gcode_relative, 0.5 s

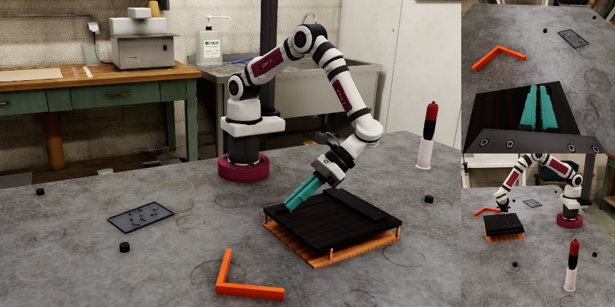R 406 -61 85, -13 -74 -66, -98 18 -1, 6. Camera 1182 -538 537, -87 36 -34, 38 92 0

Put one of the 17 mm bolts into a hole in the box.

G91 G1 X-14.9 Y103.1 Z10.2 A-13.8 B2.0 C33.1 S0.3
